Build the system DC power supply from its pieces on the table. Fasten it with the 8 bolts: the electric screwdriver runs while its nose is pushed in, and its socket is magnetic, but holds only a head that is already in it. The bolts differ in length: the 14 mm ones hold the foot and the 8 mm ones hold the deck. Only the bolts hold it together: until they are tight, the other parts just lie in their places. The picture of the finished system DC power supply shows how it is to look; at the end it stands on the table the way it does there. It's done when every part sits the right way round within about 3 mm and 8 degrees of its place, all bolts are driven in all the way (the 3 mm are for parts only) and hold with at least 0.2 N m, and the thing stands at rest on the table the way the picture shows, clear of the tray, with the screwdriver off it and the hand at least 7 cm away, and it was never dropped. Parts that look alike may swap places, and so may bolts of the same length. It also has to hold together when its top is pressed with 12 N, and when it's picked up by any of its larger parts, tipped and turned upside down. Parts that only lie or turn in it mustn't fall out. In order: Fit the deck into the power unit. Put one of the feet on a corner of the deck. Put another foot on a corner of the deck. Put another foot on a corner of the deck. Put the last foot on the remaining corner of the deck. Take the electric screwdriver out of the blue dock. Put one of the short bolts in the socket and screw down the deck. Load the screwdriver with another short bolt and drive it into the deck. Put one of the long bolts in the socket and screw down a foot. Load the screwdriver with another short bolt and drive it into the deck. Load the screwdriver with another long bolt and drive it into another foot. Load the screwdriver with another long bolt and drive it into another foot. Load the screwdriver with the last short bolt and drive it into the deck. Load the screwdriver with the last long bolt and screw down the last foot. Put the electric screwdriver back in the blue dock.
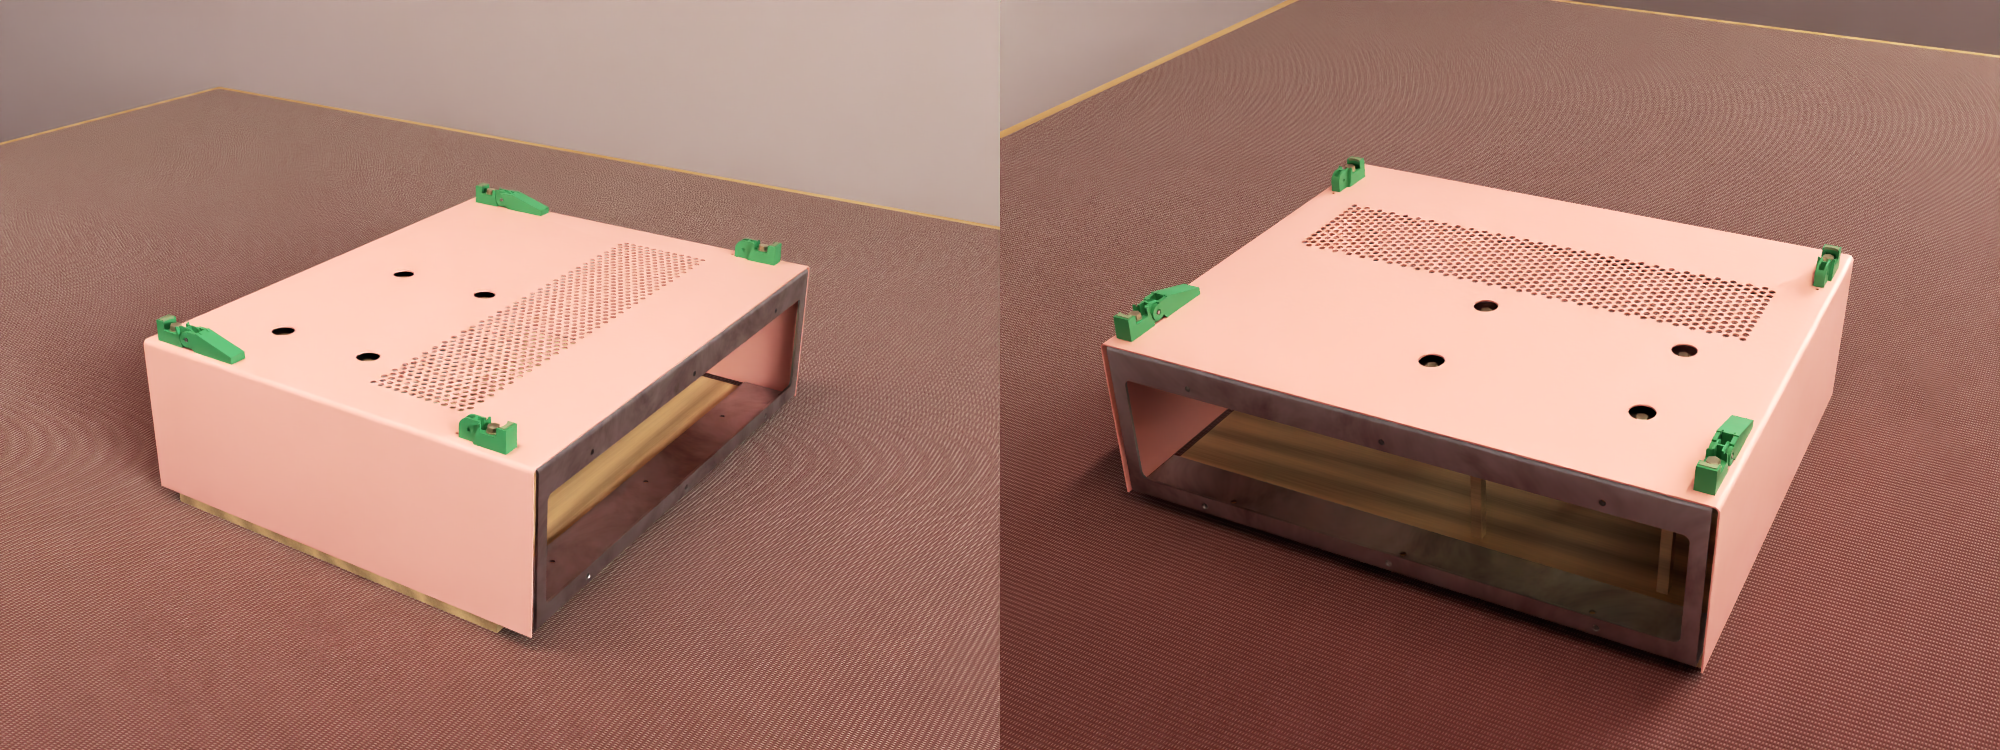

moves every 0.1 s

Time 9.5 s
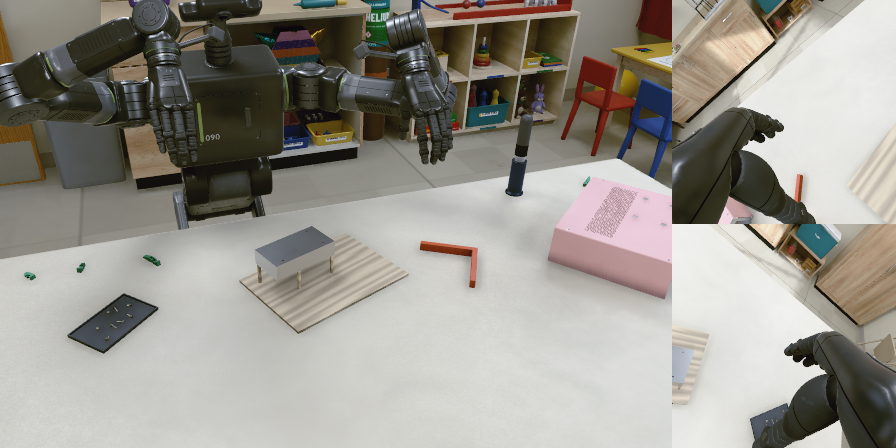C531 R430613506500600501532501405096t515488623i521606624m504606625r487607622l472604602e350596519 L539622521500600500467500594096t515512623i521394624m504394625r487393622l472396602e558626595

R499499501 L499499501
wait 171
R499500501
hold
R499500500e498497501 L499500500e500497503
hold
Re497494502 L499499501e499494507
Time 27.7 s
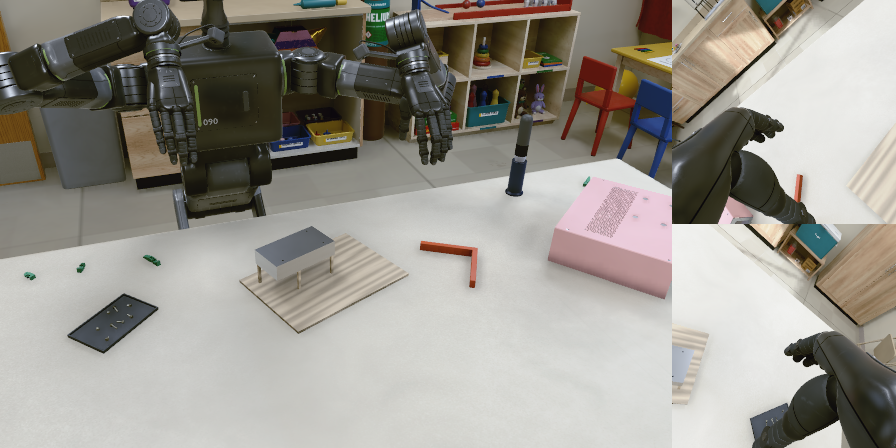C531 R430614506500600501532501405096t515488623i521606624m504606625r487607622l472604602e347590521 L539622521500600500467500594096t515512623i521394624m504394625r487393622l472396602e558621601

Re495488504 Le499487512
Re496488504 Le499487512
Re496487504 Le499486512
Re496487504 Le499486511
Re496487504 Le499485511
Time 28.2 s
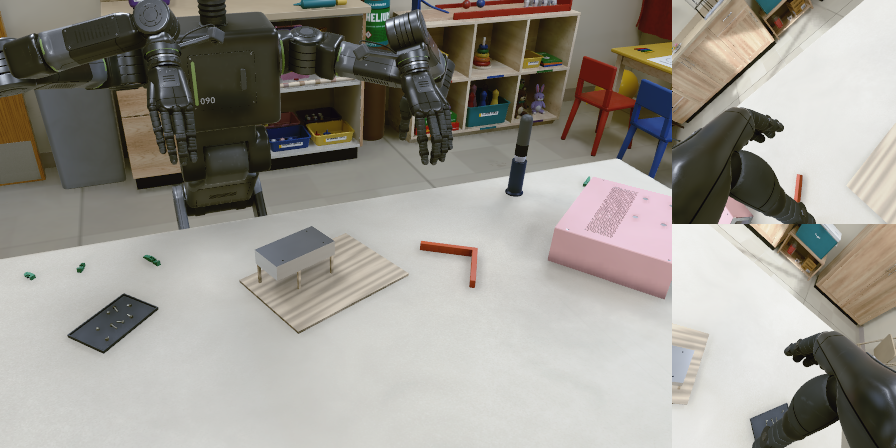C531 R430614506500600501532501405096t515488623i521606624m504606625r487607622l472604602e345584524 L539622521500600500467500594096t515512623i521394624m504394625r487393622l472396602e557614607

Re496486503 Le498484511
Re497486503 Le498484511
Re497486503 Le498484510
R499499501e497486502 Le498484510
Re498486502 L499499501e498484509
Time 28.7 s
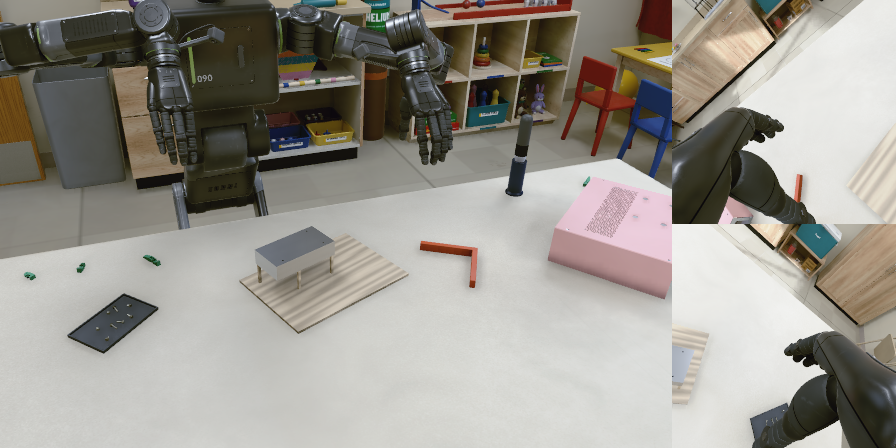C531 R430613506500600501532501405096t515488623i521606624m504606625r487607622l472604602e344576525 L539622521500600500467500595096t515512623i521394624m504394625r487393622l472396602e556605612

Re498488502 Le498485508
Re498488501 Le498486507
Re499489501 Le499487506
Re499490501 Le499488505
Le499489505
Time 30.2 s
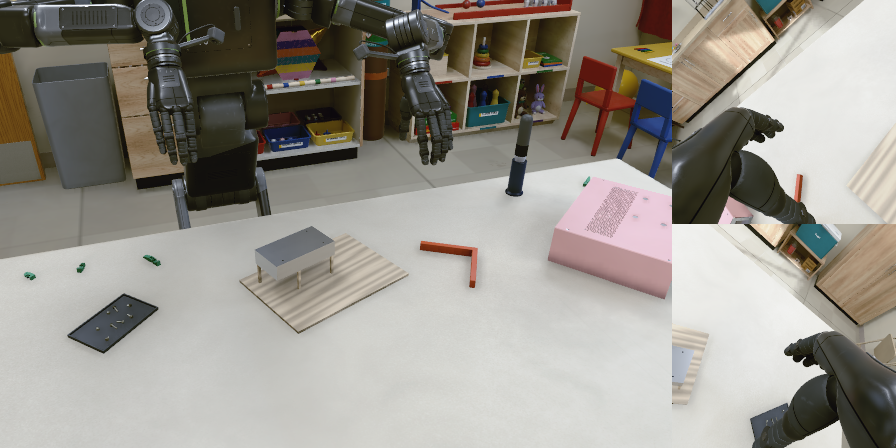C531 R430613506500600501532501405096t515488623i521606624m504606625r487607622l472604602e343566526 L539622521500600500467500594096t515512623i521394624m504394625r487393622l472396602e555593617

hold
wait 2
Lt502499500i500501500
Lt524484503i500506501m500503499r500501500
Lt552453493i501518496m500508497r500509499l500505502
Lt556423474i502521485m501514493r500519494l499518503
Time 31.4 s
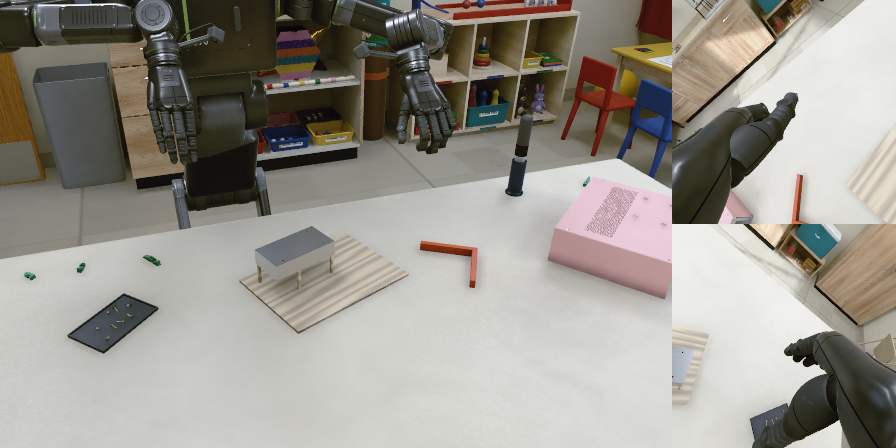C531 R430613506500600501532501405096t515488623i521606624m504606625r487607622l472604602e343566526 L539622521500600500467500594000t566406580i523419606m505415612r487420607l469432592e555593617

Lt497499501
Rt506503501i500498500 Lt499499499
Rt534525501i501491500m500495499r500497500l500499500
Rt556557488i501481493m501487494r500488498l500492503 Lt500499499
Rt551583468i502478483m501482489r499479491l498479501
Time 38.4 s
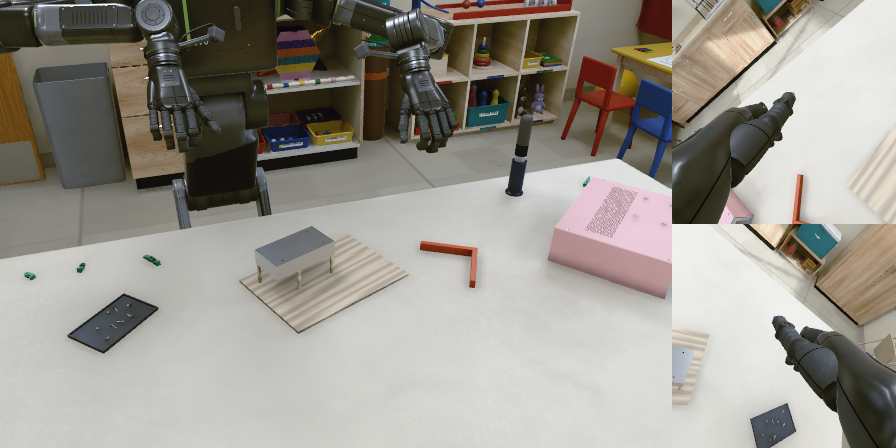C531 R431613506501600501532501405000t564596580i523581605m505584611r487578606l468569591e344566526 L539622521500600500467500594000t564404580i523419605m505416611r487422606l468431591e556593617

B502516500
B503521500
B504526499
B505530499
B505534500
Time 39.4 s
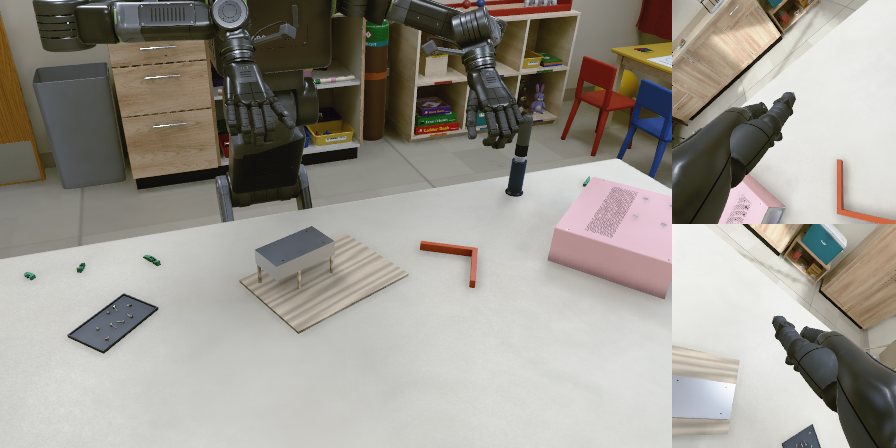C531 R466613512501600501531501405000t564596580i523581605m505584611r487578606l468569591e379566532 L575622527500600500467500595000t564404580i523419605m505416611r487422606l468431591e591593623

B509557499
B509559499
B509561499
B509563499
B510564499
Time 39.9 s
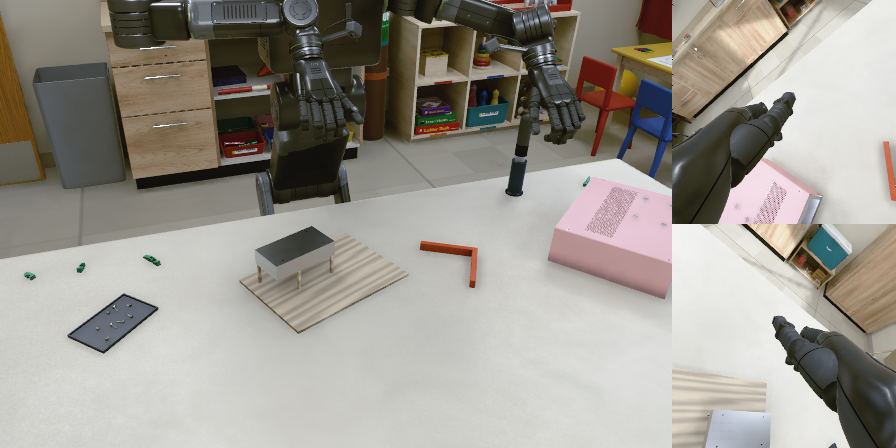C531 R498613518500600501531501405000t564596580i523581605m505584611r487578606l468569591e410566538 L606622532500600500468500595000t564404580i523419605m505416611r487422606l468431591e624593628

B510565499
B510567499
B510568499
B511567499
B510566499
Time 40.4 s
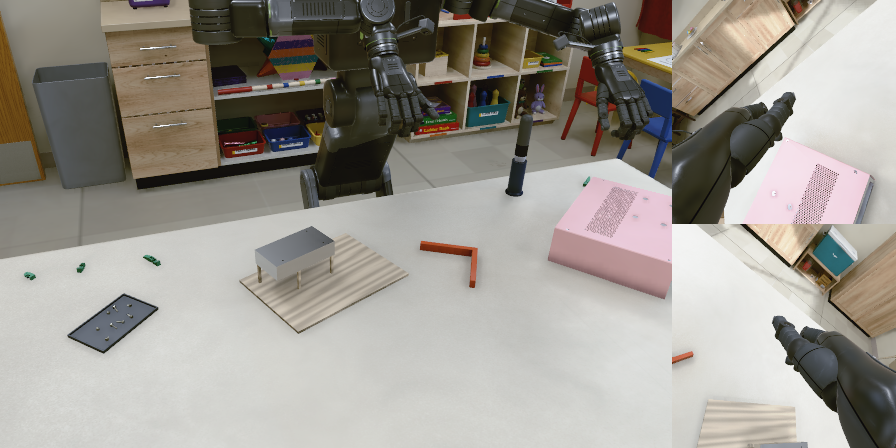C531 R533613524500600501531501405000t565596580i523581605m505584611r487578606l468569591e446566545 L642622537500600500468500595000t564404580i523419605m505416611r487422606l468431591e659593634

B510566499
B510565500
B510563500
B509562499
B509560499
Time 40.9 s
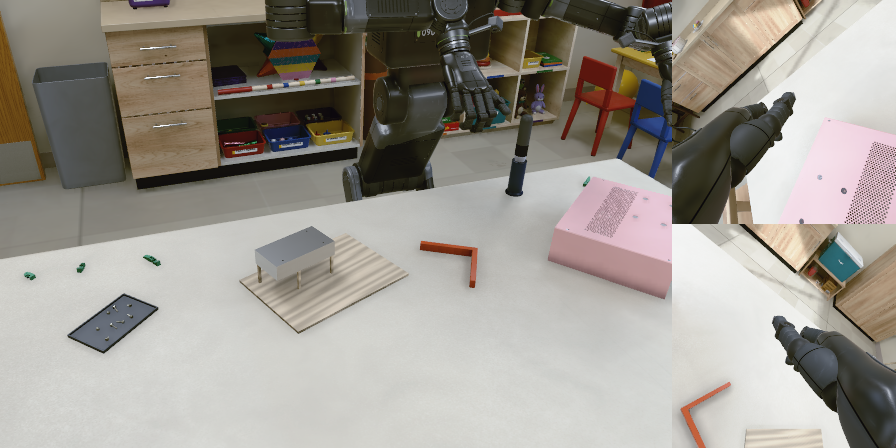C531 R568613530500600501530501405000t565596580i523581605m505584611r487578606l468569591e480566551 L676622543500600500468500595000t564404580i523419605m505416611r487422606l468431591e694593639

B508556499
B508554499
B508551499
B507548500
B507544500
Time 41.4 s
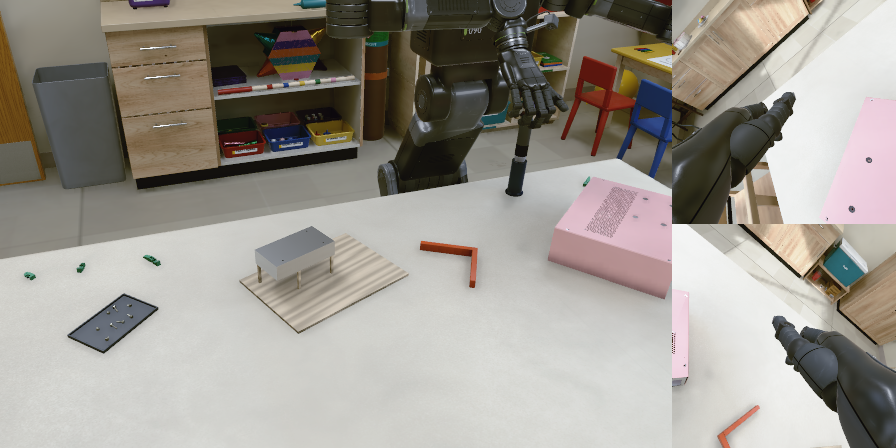C531 R596613534500600501530501405000t565596580i523581605m505584611r487578606l468569591e508566556 L705622547500600500469500595000t564404580i523419605m505416611r487422606l468431591e722593643

B506540499
B506536499
B505531500
B504527500
B503522500
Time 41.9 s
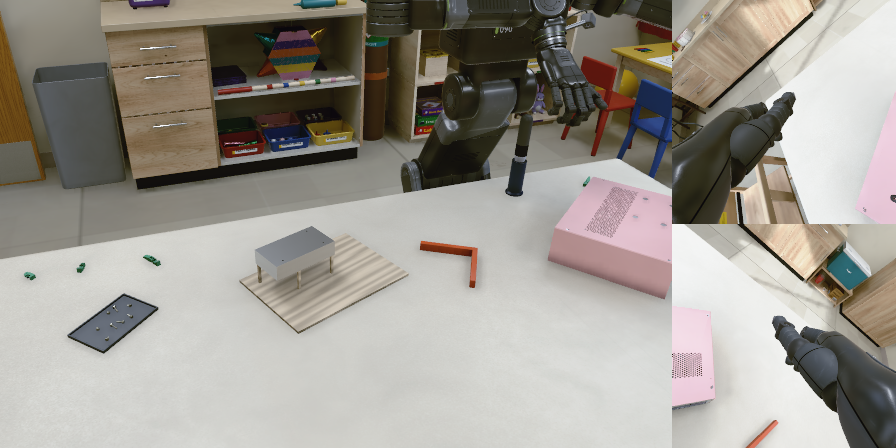C531 R614613537500600501530501405000t565596580i523581605m505584611r487578606l468569591e527566559 L723622550500600500469500595000t564404580i523419605m505416611r487422606l468431591e741593646

B503517500
B502513500
B501508499
hold
hold
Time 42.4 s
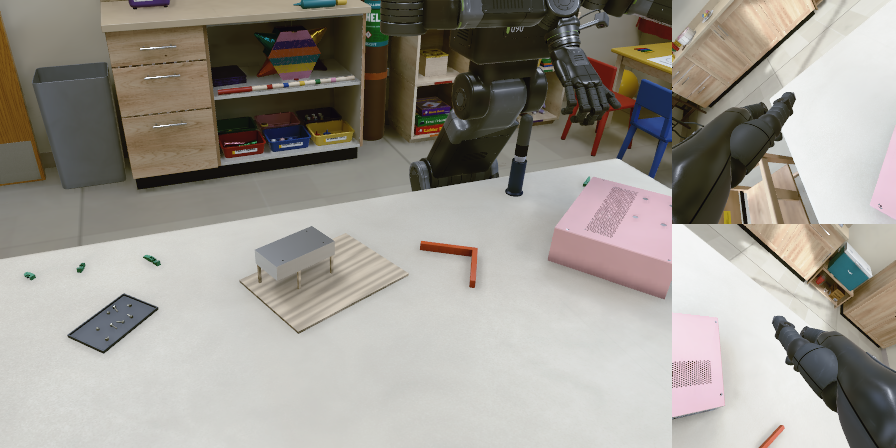C531 R620613538500600501530501405000t565596580i523581605m505584611r487578606l468569591e532566560 L729622551500600500469500595000t564404580i523419605m505416611r487422606l468431591e747593647

hold
hold
hold
hold
hold
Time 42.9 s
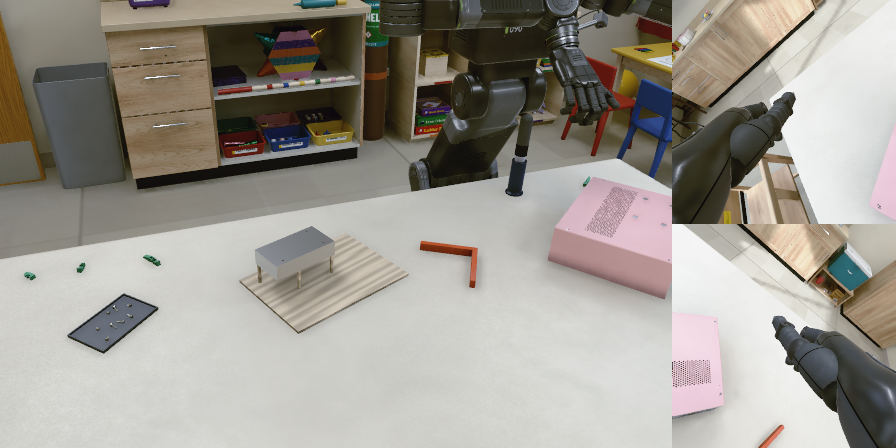C531 R620613538500600501530501405000t565596580i523581605m505584611r487578606l468569591e533566560 L729622551500600500469500595000t564404580i523419605m505416611r487422606l468431591e747593647

hold
hold
hold
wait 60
R501497502501503498500 L493504498501498502500
R504495503503507496500 L486512493502495505500
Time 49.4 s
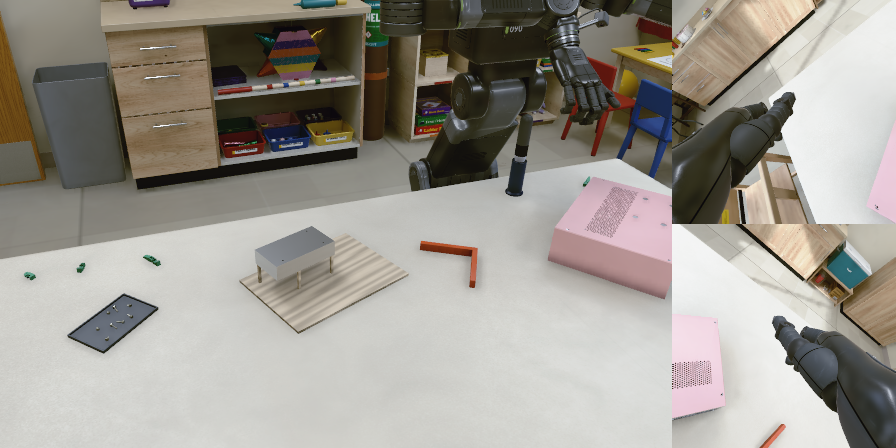C531 R620613539502600502527501404000t565596580i523581605m505584611r487578606l468569591e533566559 L727623550498600500467499594000t564404580i523419605m505416611r487422606l468431591e747593646

R508493504505511494500 L477523487504492509500
R511492505506514492500 L471531484506489511500
R512491506506517491500 L467536482506488512500
R512491507506517491500 L465536482506488513500
R511491508507517492500 L465535482506487513500
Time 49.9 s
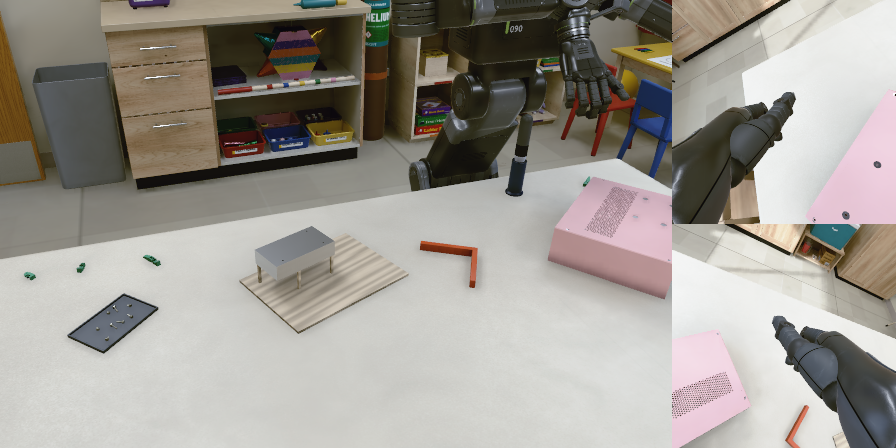C531 R627609541518598510502510400000t565596580i523581605m505584611r487578606l468569591e538566557 L711640541476597508452481585000t564404580i523419605m505416611r487422606l468431591e739602634

R511492508507518492500 L465535482506487513500
R510494507506518492500 L466535482506488513500
R510495506505518492500 L466536482506488513500
R510497505505518493500 L468538484505488512500
R510498505505518493500 L471539485504489511500e475515484
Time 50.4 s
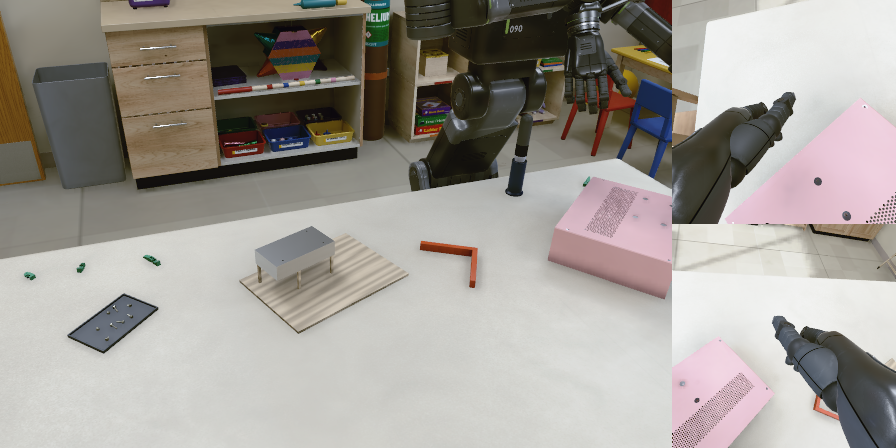C531 R634606544534593512472522406000t565596580i523581605m505584611r487578606l468569591e545566555 L694659532453588510441460571000t564404580i523419605m505416611r487422606l468431591e725612622

R510499506505518493500 L478540489504492508500
R509501507505519493500 L486539494502495505500
R509504506505519493500 L492537499
R508506506504519493500 L496536502
R508508506504519494500 L498532503
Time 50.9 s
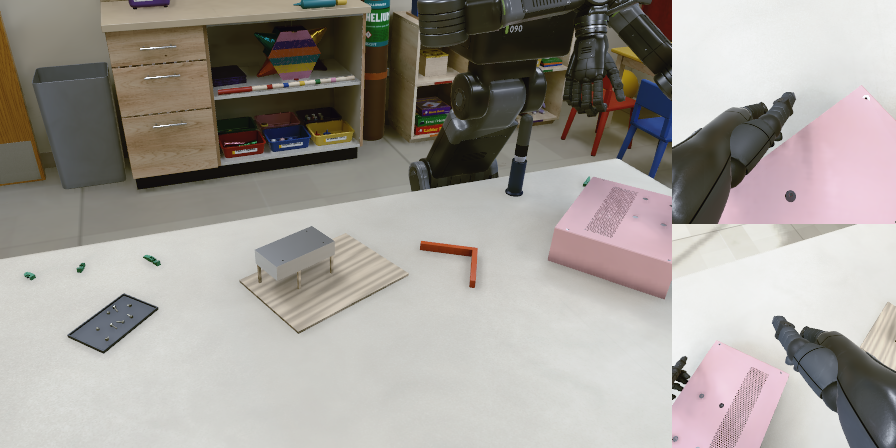C531 R640608546549587505447534423000t565596580i523581605m505584611r487578606l468569591e552569554 L688679530447584510440454566000t564404580i523419605m505416611r487422606l468431591e716619619

R507510507503519494500 L498528503500499500500
R506513508503519494500 L499518502
R506514507503519494500e511506499
R505517507503519494500e510499499 Le501499499
R505518508503520494500 L500498500
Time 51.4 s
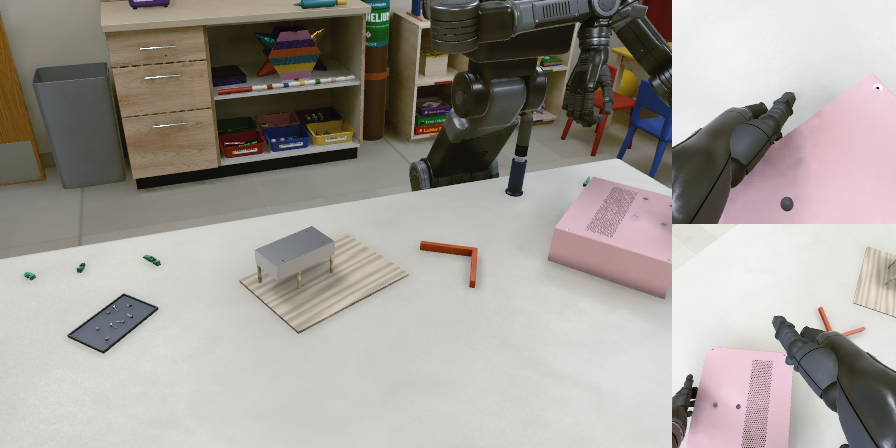C531 R643615548557582491428545447000t565596580i523581605m505584611r487578606l468569591e558571553 L687686530446584510440454565000t564404580i523419605m505416611r487422606l468431591e713621619

R504523509503520495500
R505520508502519495500
R504524507502519495500
R504527508502520495500
R503529509501520495500
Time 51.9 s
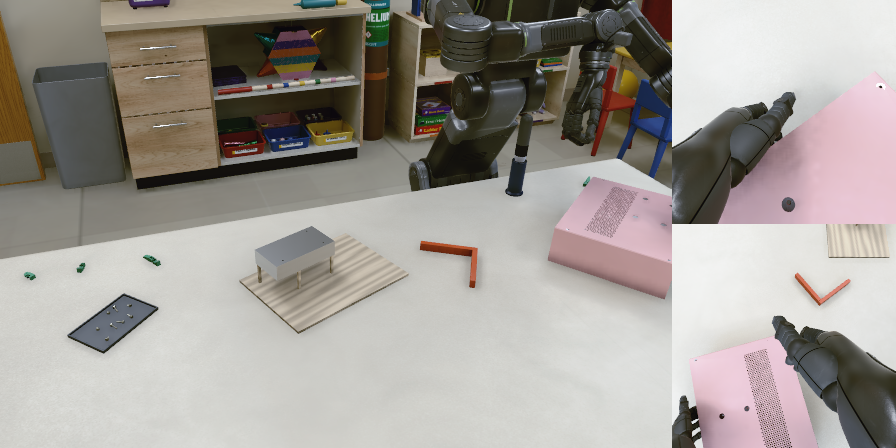C531 R646628551558577474419553476000t565596580i523581605m505584611r487578606l468569591e564580553 L688686530446584510439454565000t564404580i523419605m505416611r487422606l468431591e714622619

R502531510501520495500
R501532511501520495500
R500533512500520496500
R500534512500520496500
R500536513500520496500
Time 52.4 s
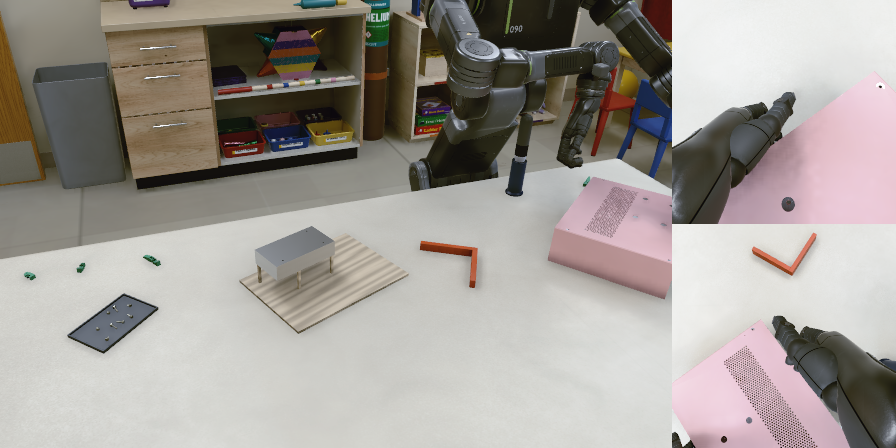C531 R647645555551573455420560506000t565596580i523581605m505584611r487578606l468569591e570593556 L688686530446584510439454565000t564404580i523419605m505416611r487422606l468431591e714622619

R500537513500519495500
R499539513499519496500
R499541510499516497500
R500542507500510498500
R499541503500505498500
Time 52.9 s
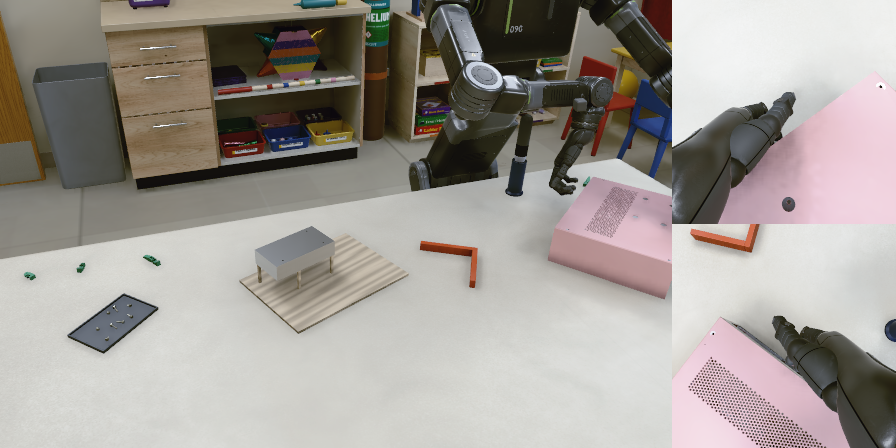C531 R646666559541570442428564526000t565596580i523581605m505584611r487578606l468569591e574608562 L688686530446584510439454565000t564404580i523419605m505416611r487422606l468431591e714622619

R499538499
R499534498
R500529499
R500519500
hold
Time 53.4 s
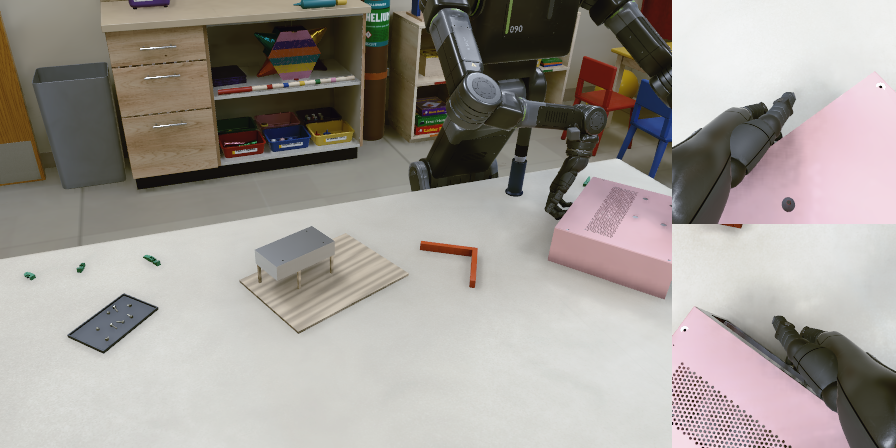C531 R647681558541570441428565526000t565596580i523581605m505584611r487578606l468569591e575615565 L688686530446584510439454565000t564404580i523419605m505416611r487422606l468431591e714622619

R500500501
hold
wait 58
R502499499 L496498502
R507499495 L490498505
R512497492 L487496508500501500500
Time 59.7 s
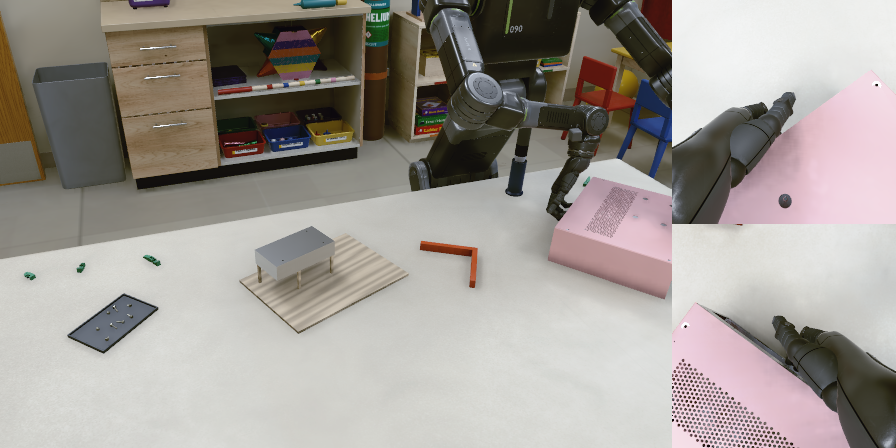C531 R648681557541570441428565526000t565596580i523581605m505584611r487578606l468569591e576615566 L686685531446584509439454565000t564404580i523419605m505416611r487422606l468431591e714622620

R512495492 L488494508
R509492494501500500500 L491491506
R504490498 L495490503
R501488500500500500500i500494495m500494495r500494495l501495496 L498488501i500506496m500507495r500506495l501505496
R499487501t499500500m500493495 L499486500
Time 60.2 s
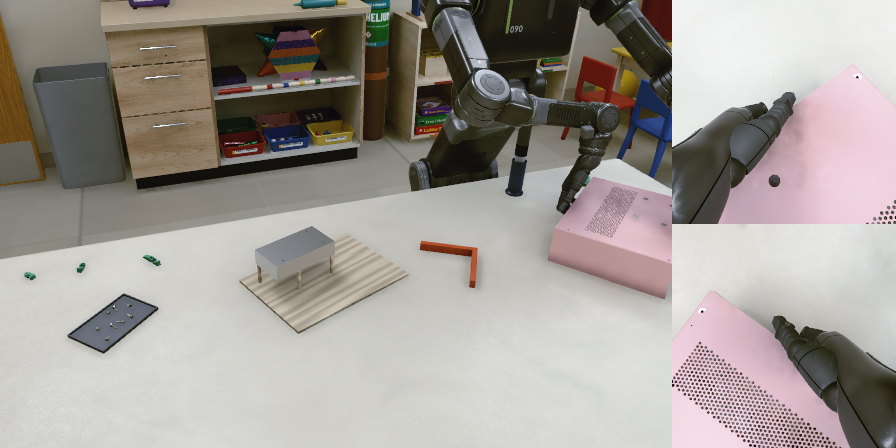C531 R652678555541570442428564527000t565596580i523580605m505582610r487577605l468568590e579613565 L683682533446584510440454565000t564404580i523420604m505417610r487423605l468432590e715623621

R499485501t498501500i500494496m500494496r500494496 L499484500t498499500i500506496m500506496r500506496
R499482501t496502500i500495498m500495498r500496498l500497498 L499480500t496498499i500505497m500505498r501504498l501503498
R498483503t495502499i500496498m500496498r500496498l500497498 L499480501m500504498r501504498l500503498
Lt496498499m500504498
Rt497501499 Lt496499499l500502499
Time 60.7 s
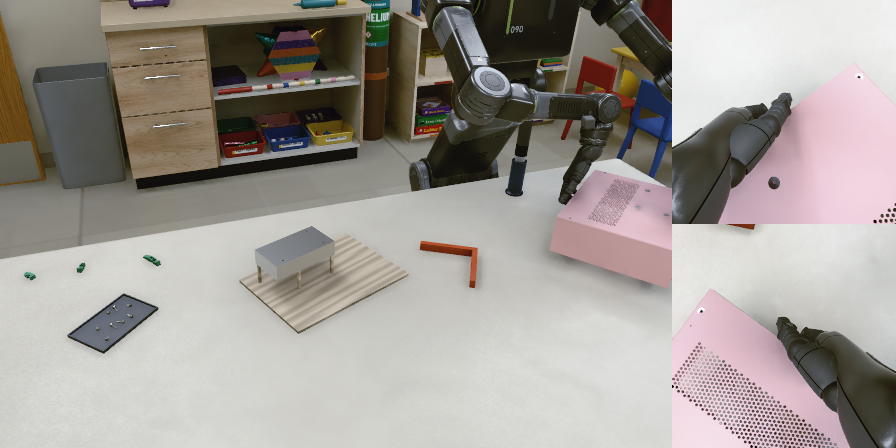C531 R652672555542569441429565526000t559598579i523576600m505574605r487569599l468564587e578611564 L683676533445583510441453565000t560402579i523425601m505426605r488431600l468436587e717621621

Lt498499500
Rt501500500
Lt502501501
Rt502499501 Lt503501500
Rt502499501
Rt502499501 Lt503501500
Rt502499500
hold
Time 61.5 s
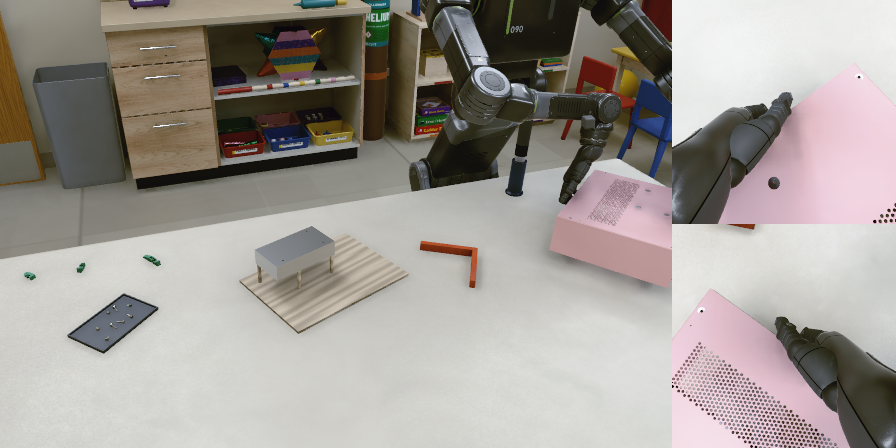C531 R652672555542569441429565526000t562597579i523575600m505574604r487568599l468564586e579611564 L683676533445583510441453565000t562403579i523425601m505427604r488432599l468436587e717621621

Rt501499500
Lt501501500
Rt501500500
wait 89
R498495501 L499495501
R498486501 L500485501
R497473501502500500500 L500472501500500497500
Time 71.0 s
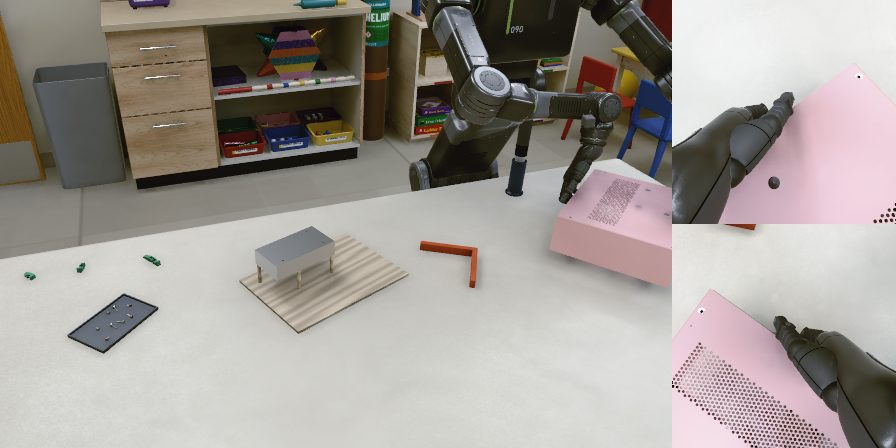C531 R652671555542569441429565526000t563597579i523576600m505574604r487568599l468564586e578610563 L683675533445583511441452565000t563404579i523425601m505427604r488432599l468436587e717621621

R497461501503500500500 L500460500
R497455500503499500500 L499456501501499497500
R495456492503495500500 L500456497501495497500
R492462482502489501500 L500462494501490498500e500484487
R489476473502485501500 L499474491501486498500
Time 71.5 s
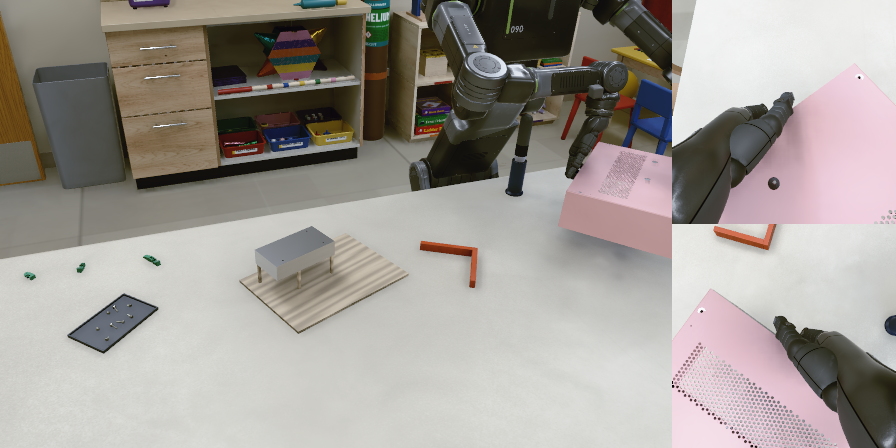C531 R651652551547570446428565522000t563597579i523575600m505573604r487568599l468564586e574600558 L683657531446584508435452560000t563404579i523425601m505427604r488432599l469437587e719614618

R488488469502484501500i500498500 L498486490500484498500
R487495468501483501500 L498494492500483498500
R488495468501483500500 L498496492500483498500
R488496468501483501500 L497496493500483498500
R490495468501483501500 L497496493500482498500
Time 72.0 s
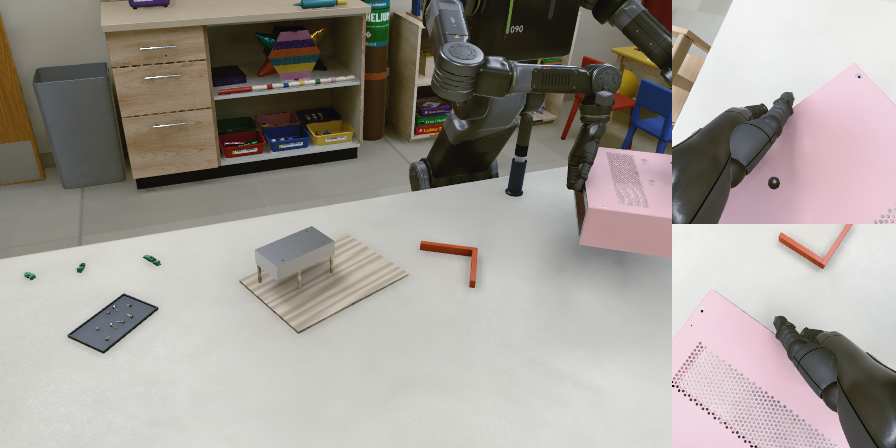C531 R646650535560570463424565500000t563597579i522576601m505573604r487568599l468564586e561594556 L683654526446584493421452538000t563404579i523425600m505427604r488432599l469436587e715614614

R491496469501483501500 L496496494500482498500
R491496470501482501500 L496496495500483498500
R491497469501482502500 L494496495500483498500
R493496469500483502500 L494496494500483498500e486497488
R494497470500483502500 L493496494500483498500
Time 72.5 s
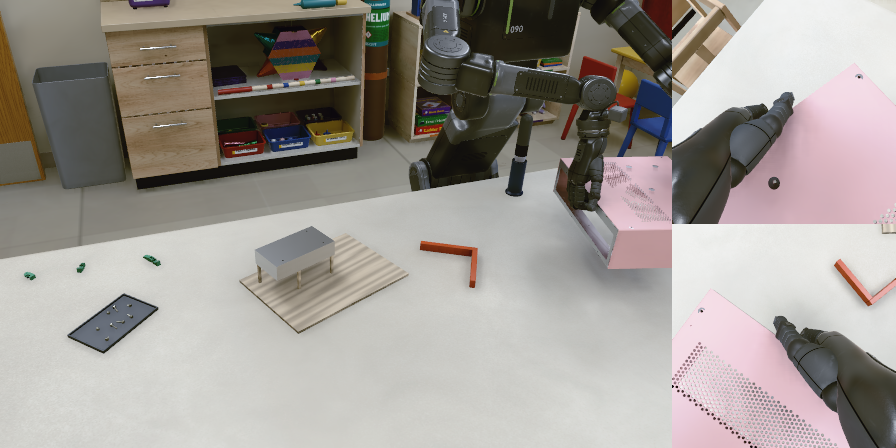C531 R643650519569570483428565477000t563597579i522575601m505573604r487568599l468564586e554591556 L681654521451584476413452512000t563404579i523425600m505427604r488432599l469436587e709615610

R496496470500483501500 L493496495500483498500
R496496473500485501500 L493496497500485498500
R498495479500488502500 L494496498501488498500
R499496489500492502500 L496496500501493499500
R500495497 L499496501
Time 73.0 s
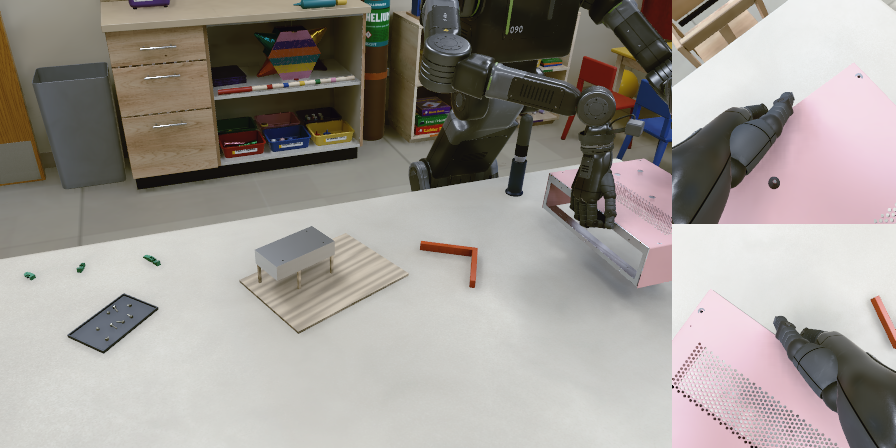C531 R641650507571570499435565461000t563597579i522575601m505573604r487568599l468564586e555590555 L678654518457584466413452491000t563404579i523425600m505427604r488432599l469436587e703615607

R500496502
L501496503501500498500
hold
hold
hold
R499496502500500503500 L500495502501500498500
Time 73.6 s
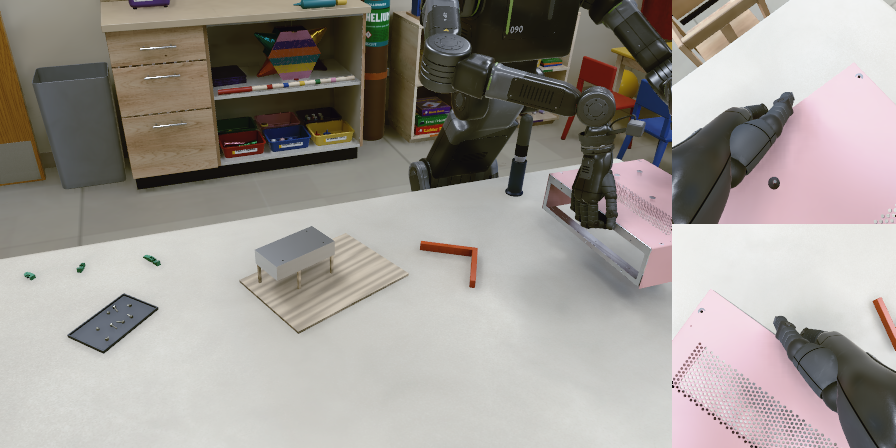C531 R642650507571570500436566461000t563597579i522575601m505573604r487568599l468564586e555590555 L678654518458584465413452491000t563404579i523425600m505427604r488432599l469436587e703615607

hold
L500495502502500498500
hold
hold
hold
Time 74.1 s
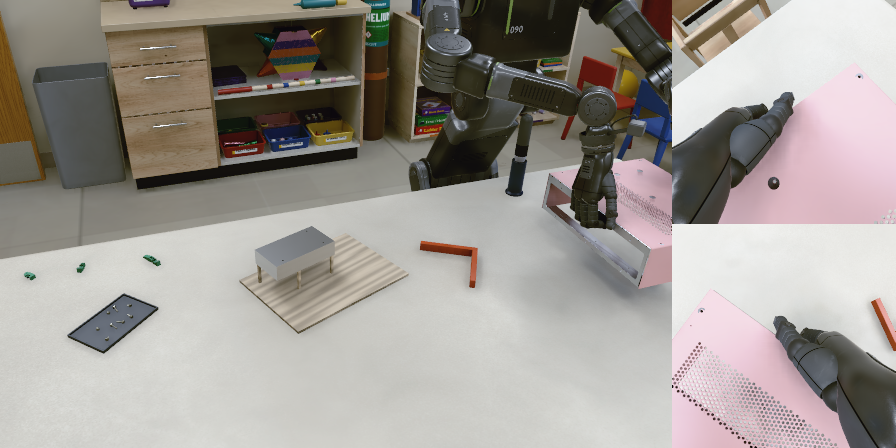C531 R642650507571571500435565461000t563597579i522575601m505573604r487568599l468564586e555590555 L678654518459585466412453490000t563404579i523425600m505427604r488432599l469436587e703614606

R500496502500500502500
hold
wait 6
L500496502501500498500
hold
R499496502
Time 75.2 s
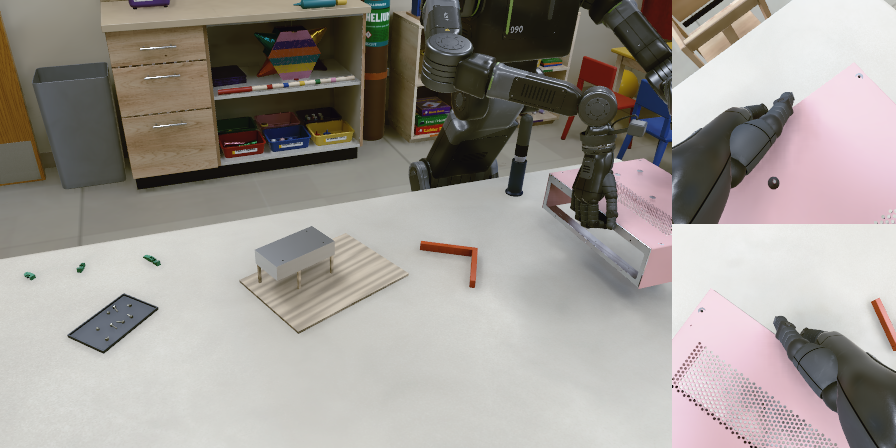C531 R642650507571571500435565461000t563597579i522575601m505573604r487568599l468564586e556590555 L678654518459585466412453490000t563404579i523425600m505427604r488432599l469436587e703614606

hold
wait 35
B499499501
B496494506
B492487513
B488479521
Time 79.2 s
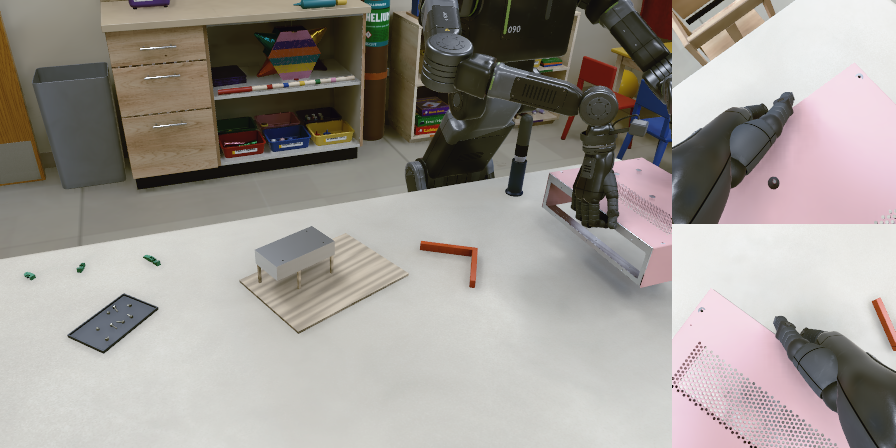C531 R642651509570571502436565459000t563597579i522575601m505573604r487568599l468564586e554590555 L678655521459585465413453488000t563404579i523425600m505427604r488432599l469436587e701614608

B484471528
B480464534
L497495502 B477459540
B474453546
B471448551
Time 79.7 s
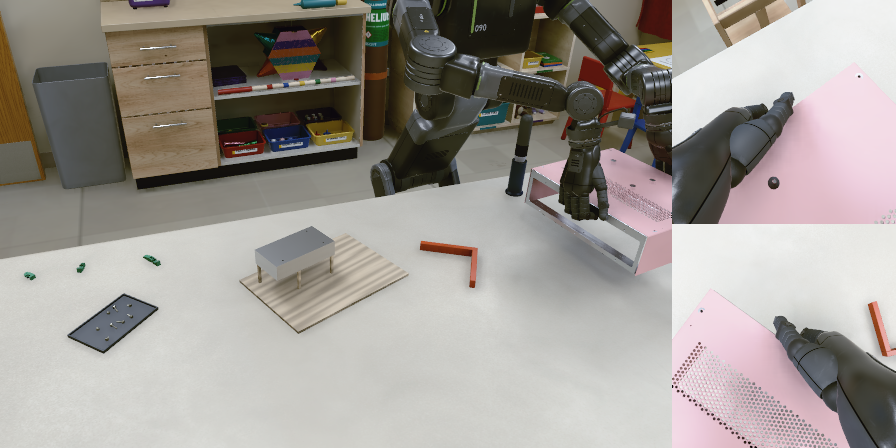C531 R638650518569571512442565450000t563597579i522575601m505573604r487568599l468564586e546590551 L672654535465585460415453475000t563404579i523425600m505427604r488432599l469436587e684614624

B470445554
B468441557
L498496501501500498500 B467438559
B467437560
B467437561
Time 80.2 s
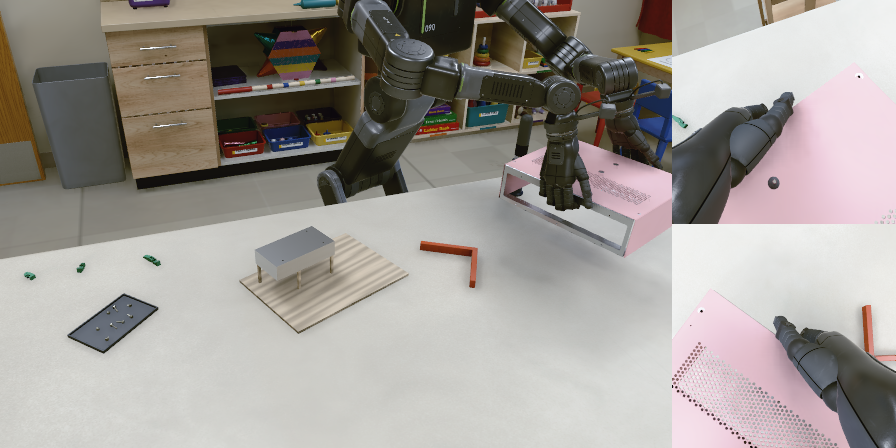C531 R631650531565571526455565439000t563597579i522575601m505573604r487568599l468564586e534590543 L660654555475585453422453457000t563404579i523425600m505427604r488432599l469436587e653614644

B467438560
R498496501500500502500 B468441557
L501496502501500499500 B469443555
B471447552
B473451548
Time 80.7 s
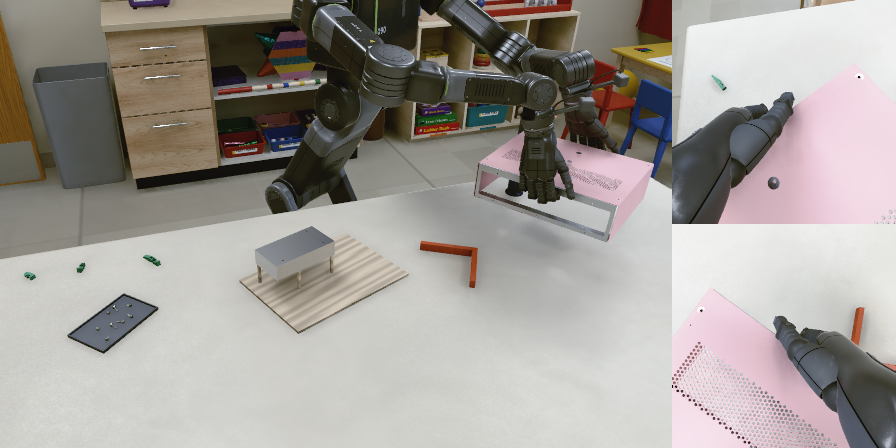C531 R621650541558571540468565431000t563597579i522575601m505573604r487568599l468564586e524590533 L645654571486585449433453442000t563404579i523425600m505427604r488432599l469436587e619614656

B476457542
B479463536
L500496503 B483469530
R500496502 L500496503501500499500 B487476524
B491484516
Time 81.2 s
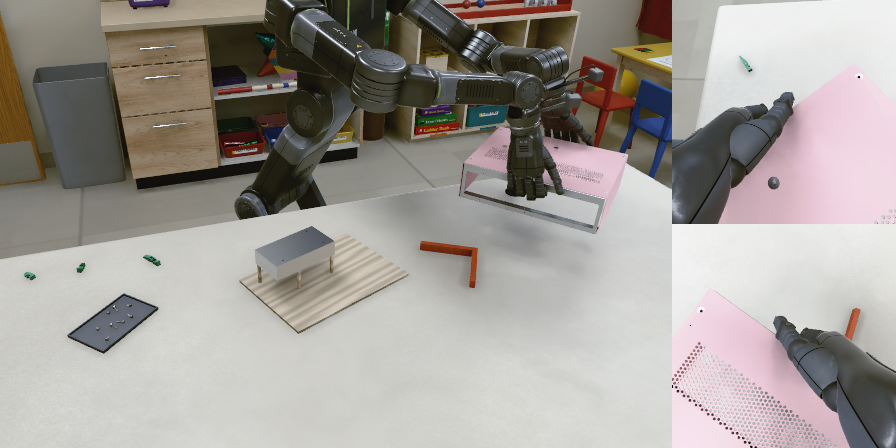C531 R615650545553571546476565428000t563597579i522575601m505573604r487568599l468564586e519590526 L635654578492584447440454435000t563404579i523425600m505427604r488432599l469437587e597615661

B495492508
hold
hold
hold
hold
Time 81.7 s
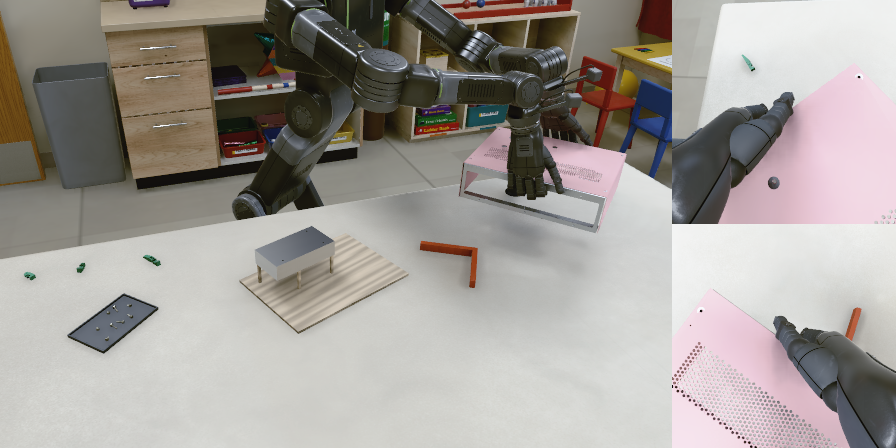C531 R615650546553571547477565427000t563597579i522575601m505573604r487568599l468564586e519590525 L635655579492584447440453435000t563404579i523425600m505427604r488432599l469437587e595615661

hold
hold
hold
hold
hold
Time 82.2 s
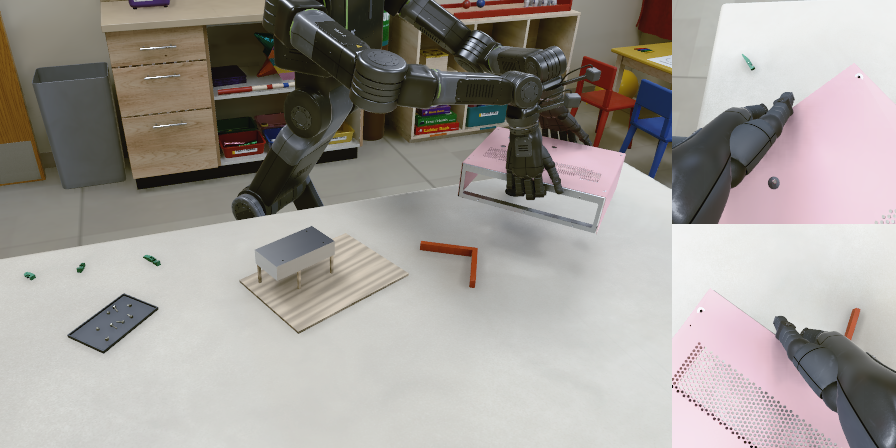C531 R615650546553571547477565427000t563597579i522575601m505573604r487568599l468564586e518590525 L634654578492584447440453435000t563404579i523425600m505427604r488432599l469437587e595615661

hold
hold
hold
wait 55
R497497500 L497497501
R489501495499501501500 L492500496501501498500
